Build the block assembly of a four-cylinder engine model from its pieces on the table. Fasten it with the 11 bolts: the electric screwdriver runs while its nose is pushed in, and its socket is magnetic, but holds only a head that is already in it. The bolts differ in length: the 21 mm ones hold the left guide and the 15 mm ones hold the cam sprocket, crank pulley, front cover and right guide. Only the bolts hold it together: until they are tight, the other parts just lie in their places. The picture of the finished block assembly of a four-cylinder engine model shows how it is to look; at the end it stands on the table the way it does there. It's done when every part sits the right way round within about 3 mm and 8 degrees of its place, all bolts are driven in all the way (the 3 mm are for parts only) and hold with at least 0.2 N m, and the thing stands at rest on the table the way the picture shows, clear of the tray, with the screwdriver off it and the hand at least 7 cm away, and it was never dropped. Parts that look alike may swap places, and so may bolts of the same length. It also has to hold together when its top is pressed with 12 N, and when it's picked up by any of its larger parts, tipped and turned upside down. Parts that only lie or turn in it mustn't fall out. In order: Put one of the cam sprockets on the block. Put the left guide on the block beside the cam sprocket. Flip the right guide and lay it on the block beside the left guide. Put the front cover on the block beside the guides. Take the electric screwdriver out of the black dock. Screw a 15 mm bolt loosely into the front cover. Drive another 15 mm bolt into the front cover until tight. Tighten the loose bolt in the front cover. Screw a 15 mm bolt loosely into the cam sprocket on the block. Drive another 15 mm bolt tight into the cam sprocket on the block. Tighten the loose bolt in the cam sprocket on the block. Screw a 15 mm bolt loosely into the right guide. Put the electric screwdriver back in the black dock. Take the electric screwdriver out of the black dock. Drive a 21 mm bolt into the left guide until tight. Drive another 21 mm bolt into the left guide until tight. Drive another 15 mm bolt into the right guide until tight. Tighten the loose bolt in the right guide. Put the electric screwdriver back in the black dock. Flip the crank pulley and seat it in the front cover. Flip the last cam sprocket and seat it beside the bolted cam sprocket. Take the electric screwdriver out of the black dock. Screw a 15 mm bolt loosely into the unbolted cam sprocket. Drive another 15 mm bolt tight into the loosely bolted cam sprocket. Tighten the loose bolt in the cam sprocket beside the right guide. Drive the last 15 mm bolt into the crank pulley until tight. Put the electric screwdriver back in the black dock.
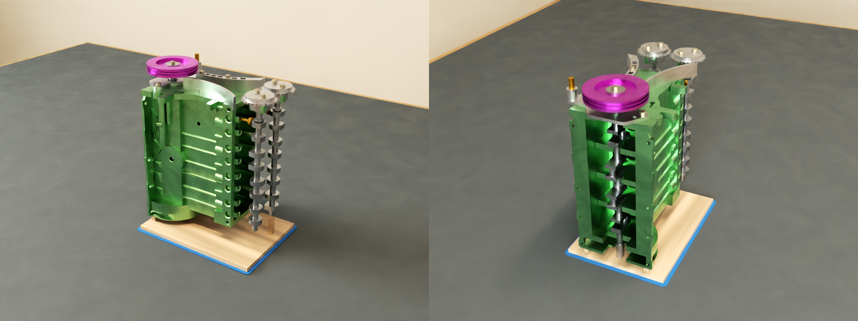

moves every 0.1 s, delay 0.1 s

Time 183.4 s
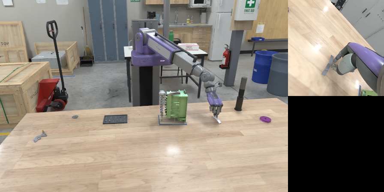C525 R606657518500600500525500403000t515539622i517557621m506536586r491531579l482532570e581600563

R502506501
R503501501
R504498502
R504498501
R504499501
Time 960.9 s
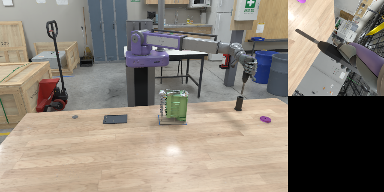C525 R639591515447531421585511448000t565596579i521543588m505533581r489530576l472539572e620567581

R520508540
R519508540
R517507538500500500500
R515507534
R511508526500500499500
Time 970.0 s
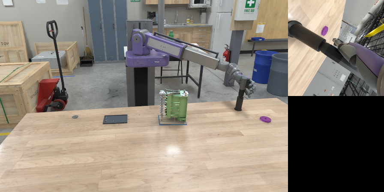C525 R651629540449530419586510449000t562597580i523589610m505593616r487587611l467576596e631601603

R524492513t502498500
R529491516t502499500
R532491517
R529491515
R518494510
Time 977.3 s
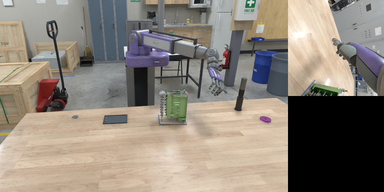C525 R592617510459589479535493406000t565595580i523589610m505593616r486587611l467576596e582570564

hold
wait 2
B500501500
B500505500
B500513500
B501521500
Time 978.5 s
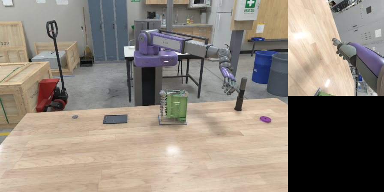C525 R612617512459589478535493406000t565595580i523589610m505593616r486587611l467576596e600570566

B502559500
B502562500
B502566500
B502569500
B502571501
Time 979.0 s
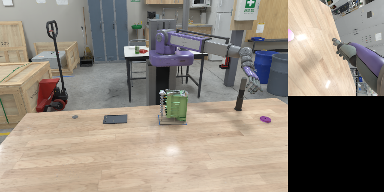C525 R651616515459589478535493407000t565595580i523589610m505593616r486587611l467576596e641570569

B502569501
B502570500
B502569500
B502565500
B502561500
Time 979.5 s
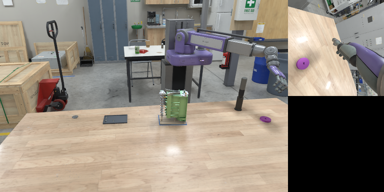C525 R685617518459589478535493407000t565595580i523589610m505593616r486587611l467576596e672570572

B501557501
B501553501
B501546500
B501540500
B501534500
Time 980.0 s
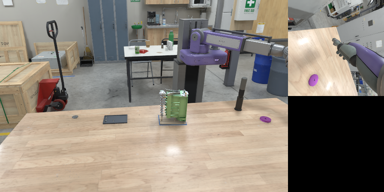C525 R716617521459589478535493407000t565595580i523589610m505593616r486587611l467576596e706570575

B501527500
B501518500
B501510500
hold
hold
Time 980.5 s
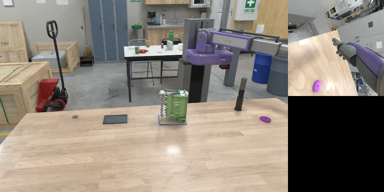C525 R725617521459589478535493407000t565595580i523589610m505593616r486587611l467576596e715570575

hold
hold
hold
hold
hold
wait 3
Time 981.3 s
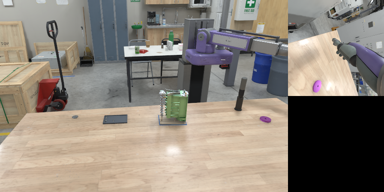C525 R725617521459589478535493407000t565595580i523589610m505593616r486587611l467576596e715570575

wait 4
Rt502498501i500501501m500499500
Rt511478514i498505506m499490500r500495500l500499500
Rt505448532i495510509m499469494r501477496l501493500
Rt478422540i494512507m501453480r502459486l506474496
Rt444418527i494509503m502459477r504457475l512463484
Rt447448512i497504500m502475479r500470476l510468478
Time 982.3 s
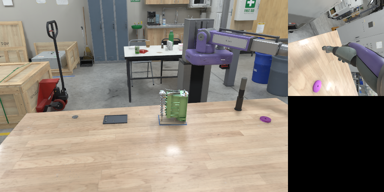C525 R725617521459589478535493407018t569547612i519599618m504561609r490563607l470566596e715570575

Rt468477500m501491488r501486484l510484483
Rt489489497m500496494r502496492l506495491
Rt496493497m500499497r502497494l504498494
Rt497494498l502498496
Rr500499498l501499498
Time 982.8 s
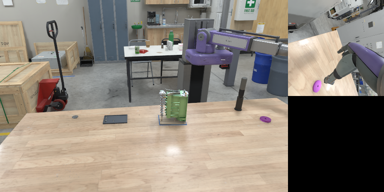C525 R725617521459589478535493407063t516492622i516603618m506536587r491533580l481533572e715570575

Rr500499499
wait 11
R498500501500501500500t501501500i500499501
R489505501499506498500t500505500i499496502
R479512501499513495500t500508500i499493502
R472516501499517493500t500510500i500491503
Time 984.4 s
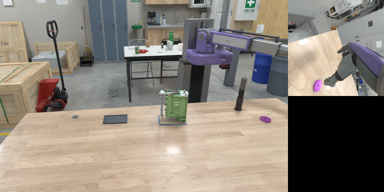C525 R722618522460589480530492405060t515493622i515600619m506536587r491531579l481532571e713572576

R470517501498519493500t500510500i500491502
R468517501498519493500t500507501m500499499r500500498l501500499
R468517501498519493500t501520500i501482502m500498496r500499496l501499497
R468517500499519494500t502531496i502470500r500499496l502499496
R468518500499519494500t500497499i500503500m500501502r500500501l500500501
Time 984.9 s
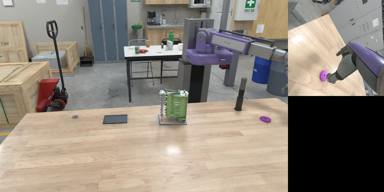C525 R709627522466593489500488401038t515508623i515587622m506536585r492531577l482532570e706578575

R468517500498519493500m500501503
R467518501498520493500m500501503
R468517501499519493500
R468517501499519494500
R468518501498519494500
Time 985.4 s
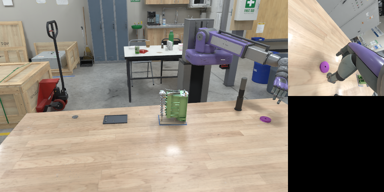C525 R692637523476597497463488408042t515505622i515590622m506536587r492531578l482532570e696586571

R468518501498519494500
R468518501499519493500
R467518501499519493500
R468518501498519493500
R470517501498519494500
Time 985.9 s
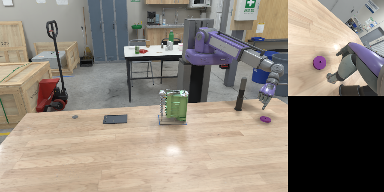C525 R679646523486599500437492423043t515505622i515590622m506536587r492531578l482532570e688592568

R470518502499519494500
R469517502499519494500
R471515502499517494500
R476512501499514495500
R485507501499508497500
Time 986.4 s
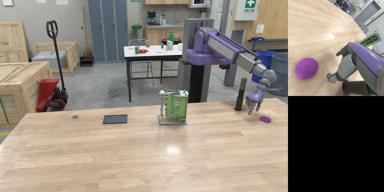C525 R665655524498600500415498447043t515505622i515590622m506536587r492531578l482532570e677598563

hold
hold
hold
hold
hold
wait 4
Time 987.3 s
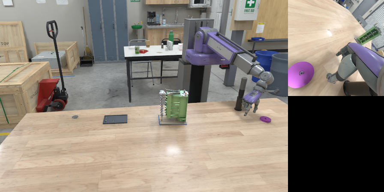C525 R661657524500600500412500453043t515505622i515590622m506536587r492531578l482532570e674599562

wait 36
R508498499500495499500
R518497497499488498500
R524496496499483498500
R524495496499481498500
R522494496500481498500
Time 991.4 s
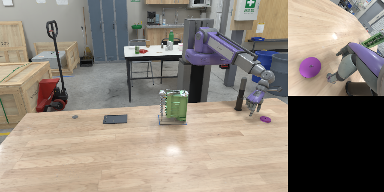C525 R670656523502600499423501437043t515505622i515590622m506536587r492531578l482532570e677598565

R519493496501481498500
R516493497502481498500
R513494498501481498500
R510495499501481499500
R507496499500481499500
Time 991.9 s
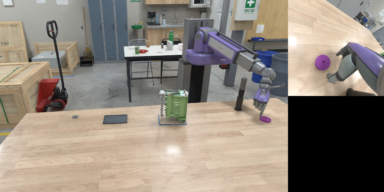C525 R678653521504600503448504415043t515505622i515590622m506536587r492531578l482532570e677595567

R506497499499481499500
R505498499497482498500
R504498499496483498500
R502498498496486499500
R501498498497491499500
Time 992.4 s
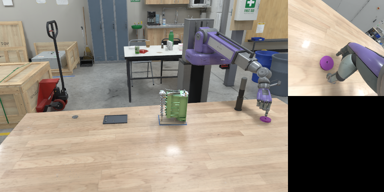C525 R681652520505600500475501403043t515505622i515590622m506536587r492531578l482532570e671595570

hold
hold
hold
hold
hold
hold
R499499501
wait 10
R500502499
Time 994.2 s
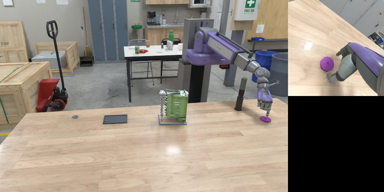C525 R681652520505600499478500402043t515505622i515590622m506536587r492531578l482532570e671595570

R502510495
R504518492
R504521493
R502518496
R500514499
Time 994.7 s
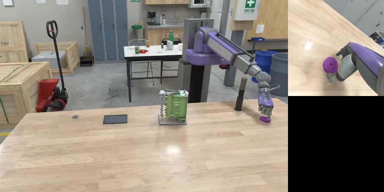C525 R683660517505600499478500402043t515505622i515590622m506536587r492531578l482532570e672602567

R500510501
hold
hold
R499499500
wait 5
R499500500
R499501500
R499502500t500502500i500498500
R499503500t500505500i500495501
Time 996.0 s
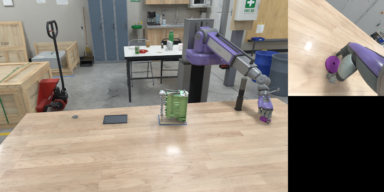C525 R683663517505600499478500402043t515505622i515589622m506536587r492531578l482532570e673604566

Ri500496500
Rt500504500i499497500
Ri499496500
Ri500495500
Ri500493500
Rt500504500i500498500
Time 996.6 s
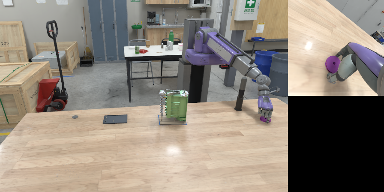C525 R683663517506600500478501402038t515506622i515581623m506536587r492531578l482532570e673604566

Rt500505500
Rt500505500
Rt500506500
Rt500507500
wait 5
Rt500507499
Rt500505499i500496500
Rt501510499i501491500m500499498r500499497l501500499
Rt501512499i501488500m500498496r500499496l502499496
Ri501490500m500498496r500499496
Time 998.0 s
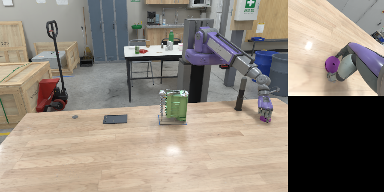C525 R683663517506600500478501402034t515507622i515578623m506535585r492531576l482531569e673604566

Rt500513499m500498496r500499496l502499496
Rm501498496r500499496l502500496
Rm501499496r500499496l501500496
Rm500499496r500499496l501499496
Rm500499496r500499496l500499496
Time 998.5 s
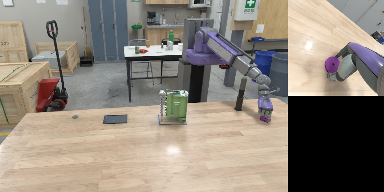C525 R683663517506600500478501402033t515507623i516578623m507532578r492529571l484530562e673604566

Rt501513498m500499496r500499496l500500497
R498502499m500499496r500499496
R498498499m500500497r500500496l500501499
R499494499499500501500m500500497l500501499
R500493499500500506500i500489499r500500497l500501499
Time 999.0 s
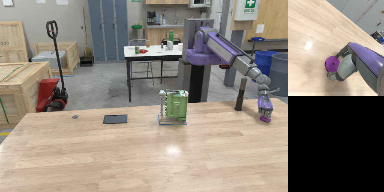C525 R683662517505600499478501402030t516510622i515580623m507532573r492528566l483531558e673603566

R501494500502500511500t500509499m500501498r500500497
R502496500503500514500m500501498
R503496500503500515500r500501498
R502496500503500515500t499509499
R502496501503500515500
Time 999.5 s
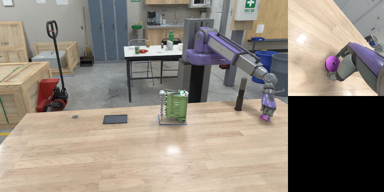C525 R683660517483598504478500402031t516510622i514580623m507532570r492529564l483531557e683602564

R502496500503500515500i502488500
R502496500503499515500
R502497500504500515500
R502498500504500515500
R502498499503500515500
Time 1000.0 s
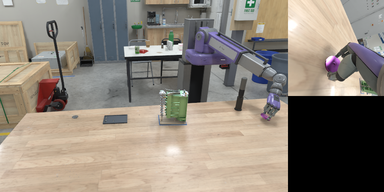C525 R683659517458590509478500402031t515510622i515580623m507532570r492529564l483531557e694604560

R502498500503500515500
R502498500503500515500
R502499500503500515500
R501499500503500515500
R502499500504500515500
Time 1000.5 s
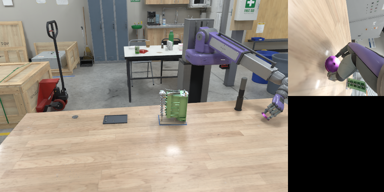C525 R684658517436576514478499402031t515510622i516580623m507532570r492529564l483531557e705609557

R501499499504500515500
R501499499503500515500
R501499500503500515500
R501500501503500515500
R501501500503500515500
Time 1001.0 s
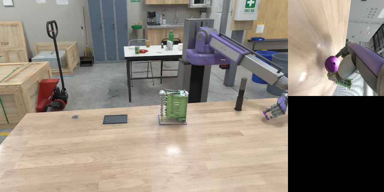C525 R684657516419556518478500402031t515510622i516580623m507532570r492529564l483531557e714617554

R500501500503500514500
R500500500502500509500i500488499
R499499501501500504500
Rt501509499
hold
